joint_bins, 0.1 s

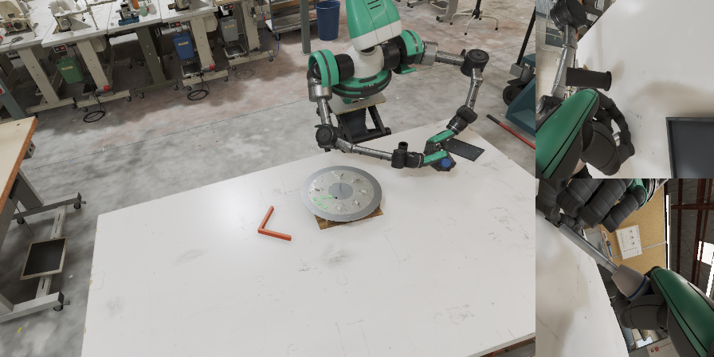R joints 57 12 -44 71 102 -35 -103, 663 104 46, 62 53 -58, -17 81 55, 0, tips 35 64 103, 20 37 69, 5 36 69, -9 32 64, -22 30 62. L joints 88 60 -89 103 118 -45 -104, 528 120 0, 47 -25 -85, 46 89 -1, 0, tips 18 -39 106, 19 -52 108, 7 -45 63, -10 -43 56, -22 -42 51. Torso joints 148. Base. Camera 1562 -770 1064, -75 12 -66, 26 96 -13

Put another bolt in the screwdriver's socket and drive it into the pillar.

127 129 128 130 127 129 129 0 128 128 128 128 128 128 128 128 128 128 128 128 128 128 128 128 128 128 128 128 128 128 0 128 128 128 128 128 128 128 128 128 128 128 128 128 128 128 128 128 128 128
